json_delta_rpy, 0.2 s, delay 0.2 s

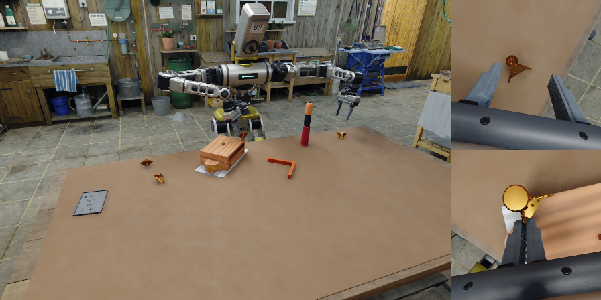R 385 -149 873, 23 26 -94, 75 -66 0, 4. L 363 469 898, 0 -20 -98, -97 -23 5, 62. Base. Camera 1609 -569 1407, -86 25 -44, 28 96 0

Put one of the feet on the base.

{"right": {"grip": 0.00}, "left": {"position": {"x": 1.3, "y": 16.3, "z": -16.0}, "rotation": {"roll": 3.2, "pitch": -0.2, "yaw": -0.5}}}
